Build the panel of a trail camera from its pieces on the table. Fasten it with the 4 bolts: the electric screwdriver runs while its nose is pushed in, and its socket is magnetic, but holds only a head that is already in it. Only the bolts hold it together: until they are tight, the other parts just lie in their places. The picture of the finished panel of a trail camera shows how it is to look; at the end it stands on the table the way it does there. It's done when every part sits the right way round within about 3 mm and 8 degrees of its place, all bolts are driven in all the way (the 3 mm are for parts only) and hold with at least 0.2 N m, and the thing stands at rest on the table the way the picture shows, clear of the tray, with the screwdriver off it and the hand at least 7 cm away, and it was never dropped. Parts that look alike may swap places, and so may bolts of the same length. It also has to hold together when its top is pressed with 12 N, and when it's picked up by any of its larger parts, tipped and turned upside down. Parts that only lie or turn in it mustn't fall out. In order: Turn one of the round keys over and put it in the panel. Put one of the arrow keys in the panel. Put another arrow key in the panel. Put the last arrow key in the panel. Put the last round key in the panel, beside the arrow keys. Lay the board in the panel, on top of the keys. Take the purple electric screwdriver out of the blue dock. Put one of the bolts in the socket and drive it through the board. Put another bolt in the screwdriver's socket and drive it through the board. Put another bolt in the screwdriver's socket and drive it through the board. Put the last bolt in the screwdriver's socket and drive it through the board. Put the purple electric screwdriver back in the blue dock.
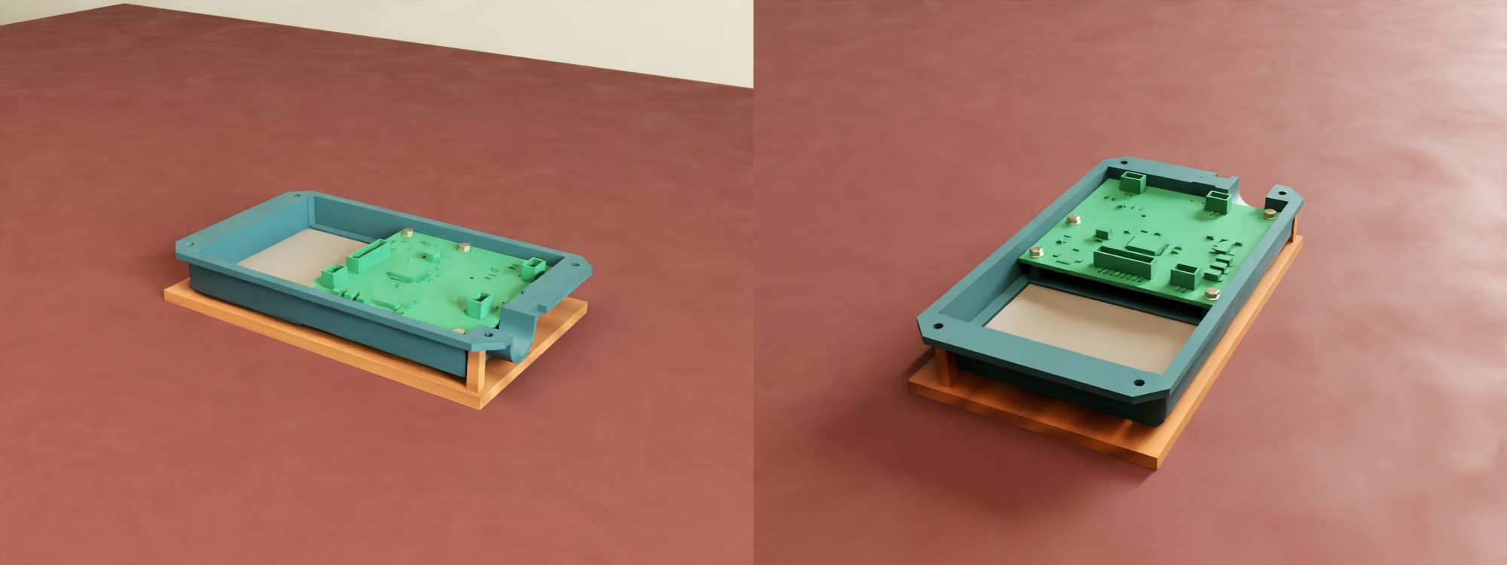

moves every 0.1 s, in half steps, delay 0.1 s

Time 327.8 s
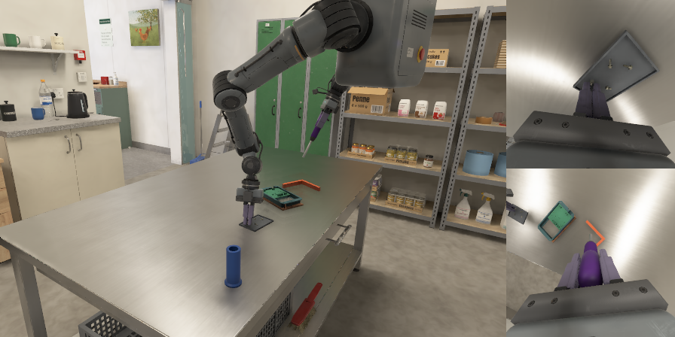C517 R580569637460592494503508600034e675477633 L497642524492595471598502479006e480520498

hold
hold
hold
hold
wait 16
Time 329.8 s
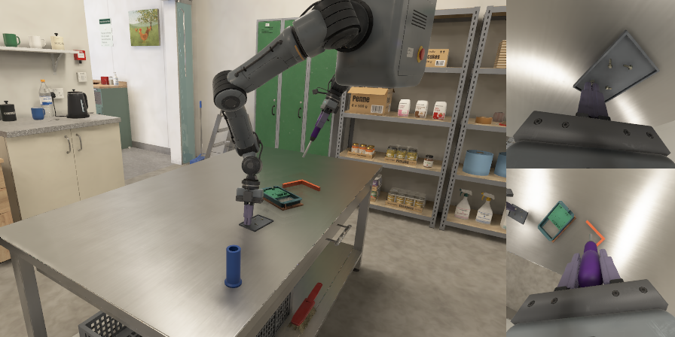C517 R580569637460592494503508600034e675477633 L497642524492595471598502479001e480520498

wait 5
R500498500
R496500491498502501500 L500492500
R490504480496504500500 L500484500
R481508460490508498500 L498470501
R474512442486512498500 L499460503501500497500
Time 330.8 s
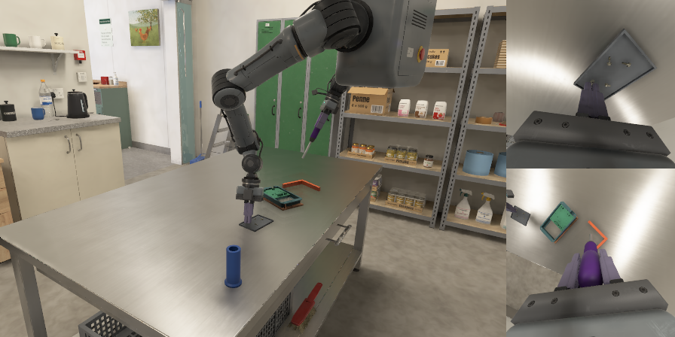C517 R578570633460592493506510599034e674477634 L497640524492595471598502478001e480519498

R465514424481516498500 L504456503505504496500
R459518411477520498500 L510460502508508494500
R457520407476520496500 L517472503515510490500
R459518407475520494500e424506530 L522486505520514486500
